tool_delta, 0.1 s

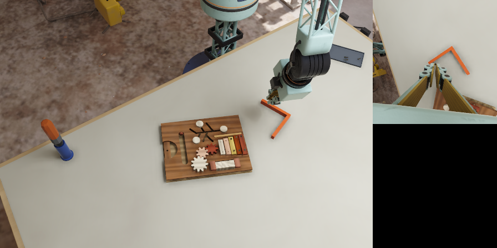R 315 998 771, -6 94 34, 14 35 -93, 6. Base. Camera 1103, -1 83 55, 100 1 0

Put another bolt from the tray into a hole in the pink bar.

R449525489489505485494
